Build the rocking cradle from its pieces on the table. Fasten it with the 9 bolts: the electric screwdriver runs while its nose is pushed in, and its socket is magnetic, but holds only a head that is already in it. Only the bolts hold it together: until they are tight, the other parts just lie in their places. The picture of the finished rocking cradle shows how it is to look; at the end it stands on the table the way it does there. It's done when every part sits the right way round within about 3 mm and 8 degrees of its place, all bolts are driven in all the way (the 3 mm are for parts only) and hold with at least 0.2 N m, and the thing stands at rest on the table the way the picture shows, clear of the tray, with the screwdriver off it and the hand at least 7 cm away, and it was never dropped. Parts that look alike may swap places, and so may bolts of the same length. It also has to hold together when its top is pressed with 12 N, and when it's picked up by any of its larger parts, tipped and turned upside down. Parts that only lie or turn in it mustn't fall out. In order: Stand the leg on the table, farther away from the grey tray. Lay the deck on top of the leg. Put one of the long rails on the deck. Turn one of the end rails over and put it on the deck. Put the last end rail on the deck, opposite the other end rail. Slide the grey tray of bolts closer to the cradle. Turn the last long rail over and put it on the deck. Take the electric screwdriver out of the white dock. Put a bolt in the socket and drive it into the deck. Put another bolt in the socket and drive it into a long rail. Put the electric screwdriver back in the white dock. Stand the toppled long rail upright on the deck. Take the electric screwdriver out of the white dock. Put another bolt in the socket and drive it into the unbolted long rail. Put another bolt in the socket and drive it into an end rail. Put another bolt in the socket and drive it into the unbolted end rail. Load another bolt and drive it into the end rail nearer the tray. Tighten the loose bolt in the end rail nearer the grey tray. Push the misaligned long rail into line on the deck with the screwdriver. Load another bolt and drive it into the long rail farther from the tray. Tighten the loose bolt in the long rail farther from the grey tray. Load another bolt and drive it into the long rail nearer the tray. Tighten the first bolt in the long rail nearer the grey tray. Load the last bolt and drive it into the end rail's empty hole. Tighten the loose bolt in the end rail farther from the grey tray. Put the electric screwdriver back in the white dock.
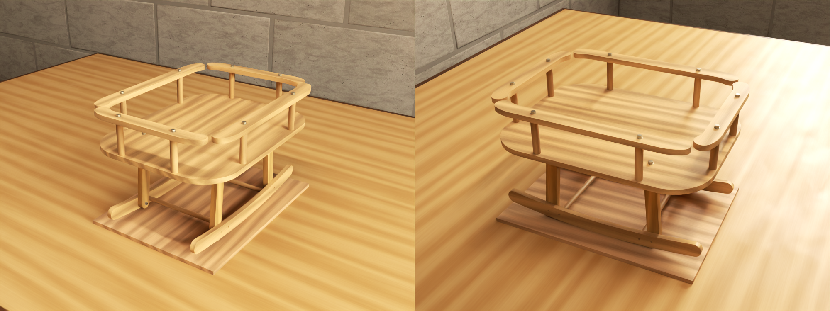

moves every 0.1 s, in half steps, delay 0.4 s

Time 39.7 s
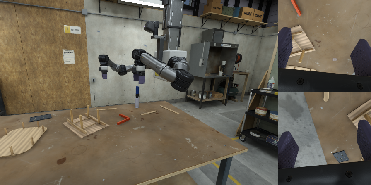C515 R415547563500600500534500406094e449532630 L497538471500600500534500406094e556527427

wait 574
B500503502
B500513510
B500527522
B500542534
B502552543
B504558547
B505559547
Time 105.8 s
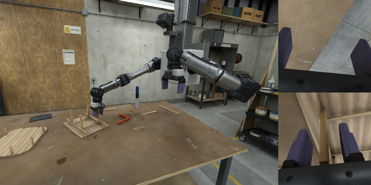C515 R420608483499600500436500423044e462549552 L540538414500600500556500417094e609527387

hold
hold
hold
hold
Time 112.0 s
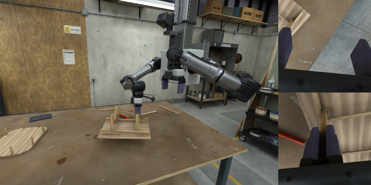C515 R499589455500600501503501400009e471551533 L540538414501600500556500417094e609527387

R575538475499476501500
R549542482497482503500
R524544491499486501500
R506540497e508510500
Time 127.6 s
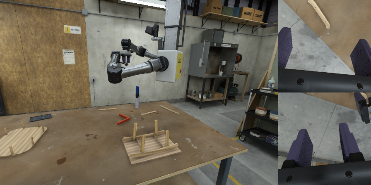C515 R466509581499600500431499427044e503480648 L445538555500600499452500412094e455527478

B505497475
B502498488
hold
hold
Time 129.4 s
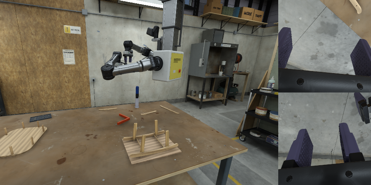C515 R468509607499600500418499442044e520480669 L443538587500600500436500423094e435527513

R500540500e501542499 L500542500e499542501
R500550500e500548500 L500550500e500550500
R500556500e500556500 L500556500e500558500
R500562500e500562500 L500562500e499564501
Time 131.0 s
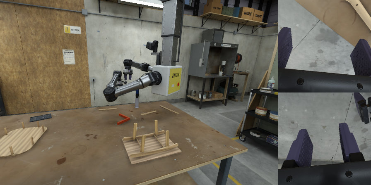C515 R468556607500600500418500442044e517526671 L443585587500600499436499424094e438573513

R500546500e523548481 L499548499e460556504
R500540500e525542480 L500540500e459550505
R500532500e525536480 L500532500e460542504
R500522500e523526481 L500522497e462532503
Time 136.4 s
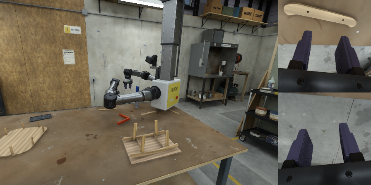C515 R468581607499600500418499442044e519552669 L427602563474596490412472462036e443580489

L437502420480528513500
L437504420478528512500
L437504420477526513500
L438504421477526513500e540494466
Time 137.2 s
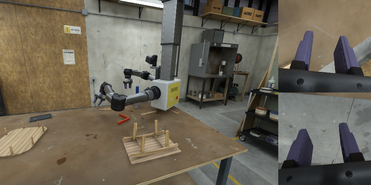C515 R468581607499600500418499442044e519551669 L400602528449584481414451514036e462575466

L442508420474522510500e522494485
L442508420474522510500
L441506421473522512500
L440506422471520510500
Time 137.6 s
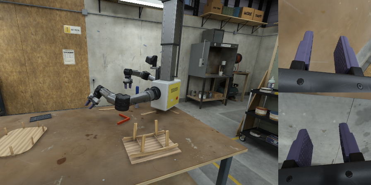C515 R468581607499600500418499442044e519552669 L387603511439576477423449539036e470572461

L438508424471520510500
L437510425470520509500
L437512425468518510500
L439512425468518510500
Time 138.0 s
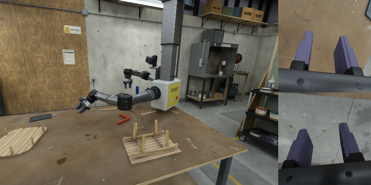C515 R468581607499600500418499442044e519552669 L375604493429566474435454561036e474571458

L438514427466518510500
L435518429466516510500
L433520434463514510500
L437518444463514510500
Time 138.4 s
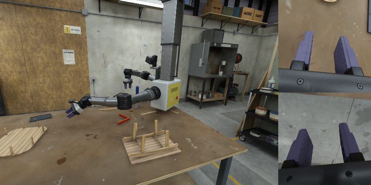C515 R468581607499600500418499442044e519552669 L363606478422556471446465576036e473571459

L451518461470512509500
L466514477479508506500
L482510492
L494506503497500500500
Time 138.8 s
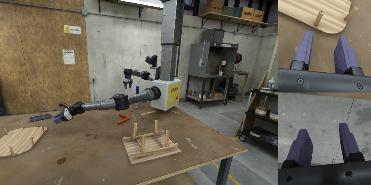C515 R468581607499600500418499442044e519552669 L348609460414541468460486590036e466574463

L500502503
hold
hold
hold
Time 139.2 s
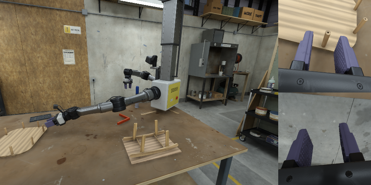C515 R468581607499600500418499442044e519552669 L340612454411532468466500594036e461579468

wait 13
L497500500
L489506497
L478512496
L471518495
L469518493501500501500
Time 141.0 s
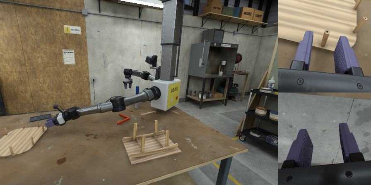C515 R468581607499600500418499442044e519552669 L340612454411532467466501594036e461579468

L475516493
L482512495
L486508497
L487506498
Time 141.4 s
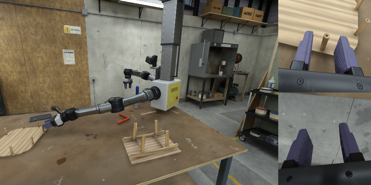C515 R468581607499600500418499442044e519552669 L336615453411532467466500594036e457582472

L489504497
L490504498
L494504497
hold
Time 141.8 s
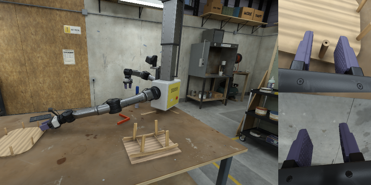C515 R468581607499600500418499442044e519552669 L332617452411532468466500594036e452586478

L500500500
L500498500499500501464
hold
hold
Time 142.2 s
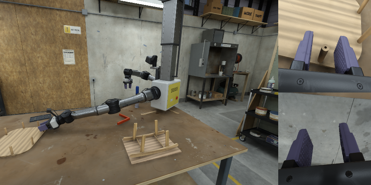C515 R468581607499600500418499442044e519552669 L330618452411531468466500594036e449588481

hold
hold
hold
hold
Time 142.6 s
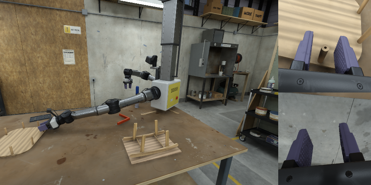C515 R468581607499600500418499442044e519552669 L330618452411531467466500594036e449588481

hold
hold
hold
hold
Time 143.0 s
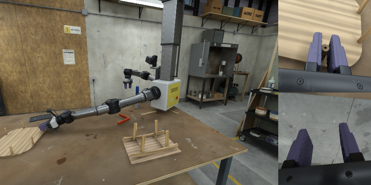C515 R468581607499600500418499442044e519552669 L330618451411531467466500594009e449588481

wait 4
L501502501
L507502505501500499500
L515502511
L521502514
L522502515500498500500
L525500518500496500500
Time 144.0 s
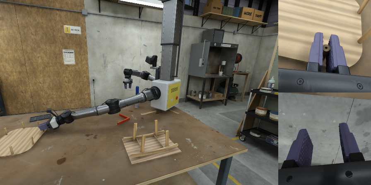C515 R468581607499600500418499442044e519552669 L330618451411531467466500594009e450588481

L527500521500496500500
L530502521500494500500
L530502521500492500500
L532500525500490500500
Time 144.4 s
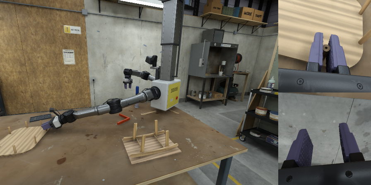C515 R468581607499600500418499442044e519552669 L334618454411531466465500594010e453586476

L533500527500490500500
L533500527500488500500
L530500524500486500500
L527500524500486500500
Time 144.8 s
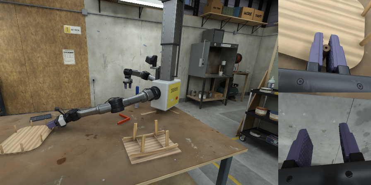C515 R467581607499600500418499442044e519552669 L340618458413531462460500592010e458582471

L527500524500484500500
L526500522500482500500
L525500521500482500500
L525500521500482500500
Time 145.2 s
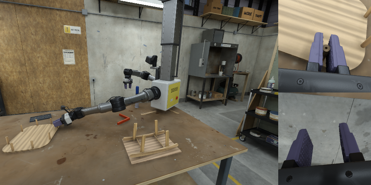C515 R468581607499600500418499442044e519552669 L346618464417531454452500588010e460579468

L526500519499482501500
L528500518499482501500
L532500520500482500500
L535500520500482500500
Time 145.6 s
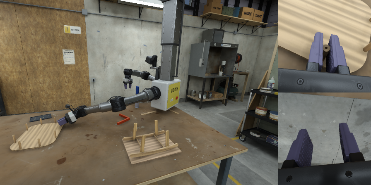C515 R468581607499600500418499442044e519552669 L351618468422532445443500582010e461579468

L536500518500482500500
L540502517500484500500
L545502519500488500500
L538500514500492500500
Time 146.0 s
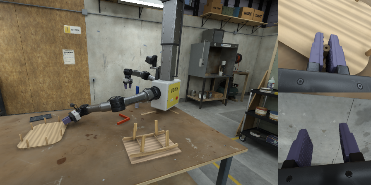C515 R468581607499600500418499442044e519552669 L358618473431531435431500573009e460579469

L529500508
L517500504
L504500502500498500500
L500500500
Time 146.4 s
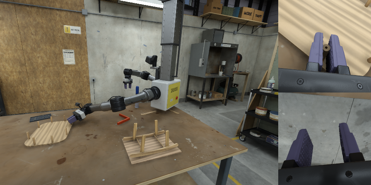C515 R467581607499600500418499442044e519552669 L367618476438531428425500566010e461578468

hold
hold
hold
hold
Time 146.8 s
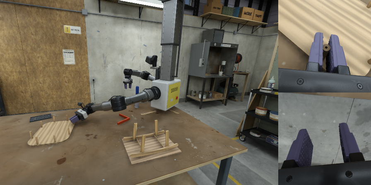C515 R468581607499600500418499442044e519552669 L370618477438531428424500565009e462577467

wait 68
L500500500500498500526
hold
hold
hold
hold
hold
hold
hold
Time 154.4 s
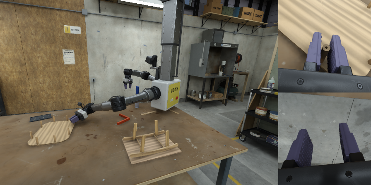C515 R468581607499600500418499442044e519552669 L370618477439531427424500565014e461577467

L504496504
L515488519
L526474531503500500500
L535460535513498502500
L533456530525492504500
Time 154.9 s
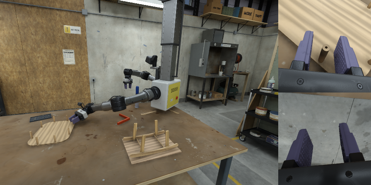C515 R468581607499600500418499442044e519552669 L370618477439531427423500564035e461578467

L518466513544484506500
L503480500559476508500
L498488491563472507500
L496492490562470505500
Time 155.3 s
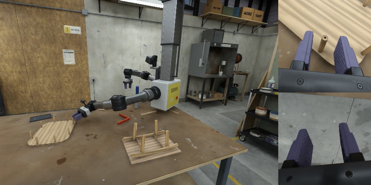C515 R468581607499600500418499442044e519552669 L375613483439534428423497564035e463575466

L498496489559466502500
L498498489557462500500
L498500489554460499500
L498500489551458496500
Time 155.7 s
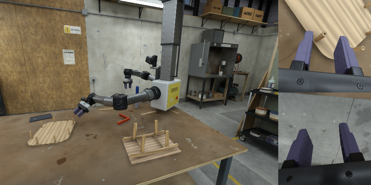C515 R468581607499600500418499442044e519552669 L377608484448557437415472545035e466573464

L496500487551454494500
L496500487549452491500
L496502487544452486500
L496504487542450483500
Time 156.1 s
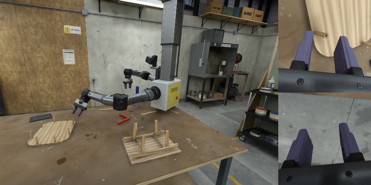C515 R468581607499600500418499442044e519552669 L376607482462580454409460504035e465573464

L496508490539450483500
L499510493533454483500
L502508496523464484500
L503506500515476489500
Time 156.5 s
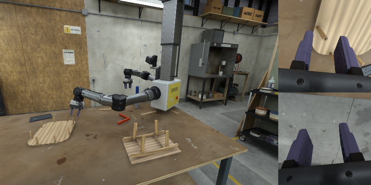C515 R468581607499600500418499442044e519552669 L375607479478594474412469465035e462575467

L501504501506490495500
hold
hold
L500500500500500500500
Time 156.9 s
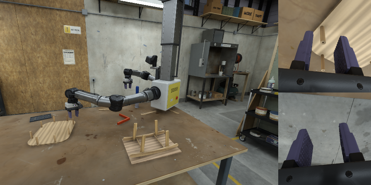C515 R468581607499600500418499442044e519552669 L375609477498600497430497429035e456578472

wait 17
L493506504
L483518511
L481530515
L487536509
L496536501
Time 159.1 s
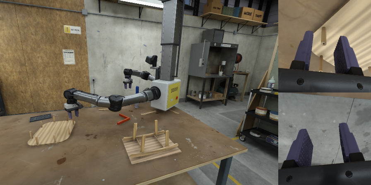C515 R468581607499600500418499442044e519552669 L375609477500600500433500425035e455578473

L499534499
L499534499
L500534500
L500524500
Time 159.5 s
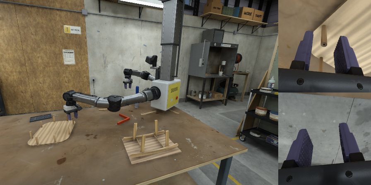C515 R468581607499600500418499442044e519552669 L372614479500600500433500425035e453580476

hold
hold
L500500500500502500464
hold
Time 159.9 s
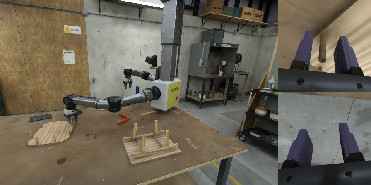C515 R468581607499600500418499442044e519552669 L372622479500600500433500425035e453581476

L500500500500500500500
hold
hold
hold
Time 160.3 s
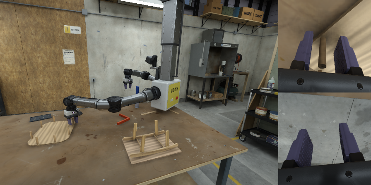C515 R468581607499600500418499442044e519552669 L372624479500600500433500426035e453581476

hold
hold
hold
hold
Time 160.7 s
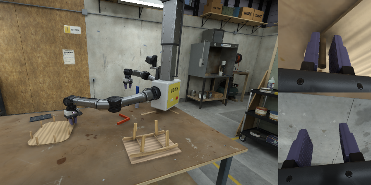C515 R468581607499600500418499442044e519552669 L372624479500600500433500426018e453581476

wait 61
L500492500
L500480500
L499468501
L499460501
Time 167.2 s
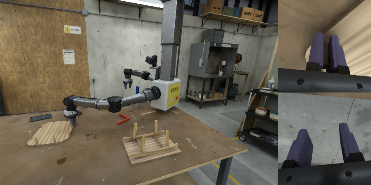C515 R468581607499600500418499442044e519552669 L372624479500600500433500426009e453581476

L499462501497500503500
L501470501
L503480500
hold
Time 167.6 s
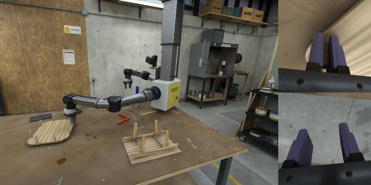C515 R468581607499600500418500442044e519552669 L372619479501600501433502426009e452581476

hold
L497498500497500503500
hold
hold
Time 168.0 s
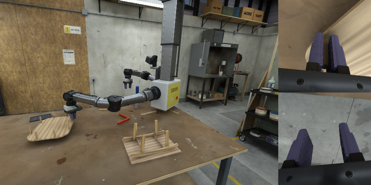C515 R468581607499600500418499442044e519552669 L372614480501600501433501426009e453580476

hold
R500496500 L499494499e501492499
R500488500 L499486499e501484499
R497478500 L499476499e501474499
R497468500 L497466500e500466500
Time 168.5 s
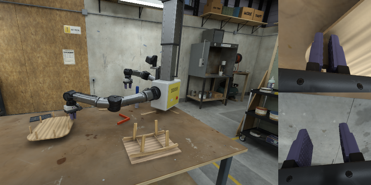C515 R468581607499600500418499442044e519552669 L372614480500600501433501426009e453580476

R499460499 L497456500497500503500e500456500
R500452500e500454500 L499448499e500448500
R500444500e500448500 L499442499e501442499
R500438500e501440499 L499436499e500436500
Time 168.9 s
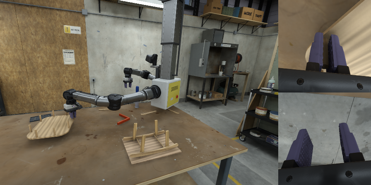C515 R468578607499600500418500442044e519549669 L372611480500600501433501426009e453577476

R499434499e500432500 L497430497e500432500
R497430500e499428501 L497426497e500428500
R499426499e496424504 L499424499e500424500
R500424500e493422507 L499420499e501420499
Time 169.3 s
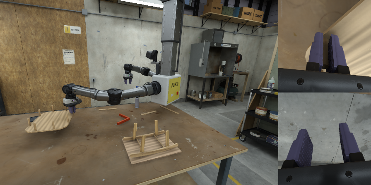C515 R468566607499600500418499442044e519539669 L372599480500600500433500426009e453567476

R500424500e490422509 L499416499e501418499
R499428499e487422512 L500414497e500418497
R499430499e484422515 L499418496e500420497
R499434499e481424518 L499426496e499428496
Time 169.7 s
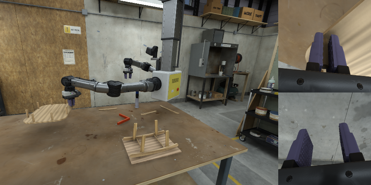C515 R468551607499600500418499442044e521524668 L372585480500600501433501426009e453552476

R500440500e478428520 L499436499e499438496
R500446500e476432522 L499444501e497446494
R497454500e475440523 L497452500e497454494
R497462500e474448524 L497458500e497462494
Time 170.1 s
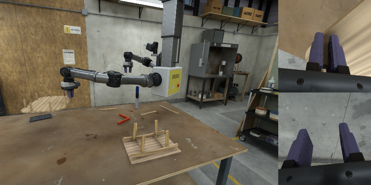C515 R468535607499600500418499442044e522509667 L372568480500600501433500426009e453536477

R499470499e474458524 L499468499e499470493
R499480499e475468523 L499478499
R499490499e478478520 Le497492494
Re481488518
